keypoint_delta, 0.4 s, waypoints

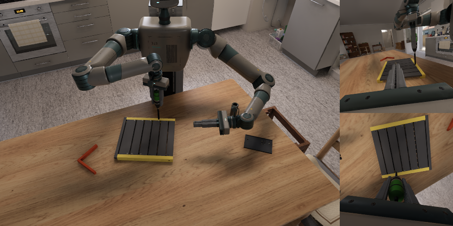R -85 930 1010, 0 100 0, -93 0 38, 37. L 117 964 875, -99 11 3, 3 -1 100, 2. Base. Camera 1114, -1 71 71, 100 2 0

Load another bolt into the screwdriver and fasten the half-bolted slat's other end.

R568438453491500504509500496 L500498501501500495501500504 B500500500
